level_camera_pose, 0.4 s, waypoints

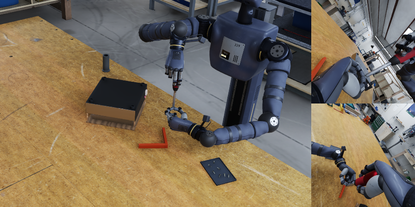R 144 847 1467, -2 100 4, -7 4 -100, 21, tips 15 26 124, 24 62 125, 6 63 125, -10 43 56, -22 42 51. L 138 986 1475, -27 -18 95, 96 0 27, 0, tips 18 -39 106, 19 -51 108, 6 -45 63, -10 -43 56, -22 -42 51. Base. Camera 1152, 4 55 84, 100 -6 0
R536712617498600504493504400021t500500500i500500500m500500500r500500500l500500500 L535747619473482595596500527000t500500500i500500500m500500500r500500500l500500500 B500500500

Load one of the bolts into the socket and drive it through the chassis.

R536712617497600504523504403007t501521494i498489496m500490495r500499500l501499501 L535746619473482595596500527000t502481486i504517486
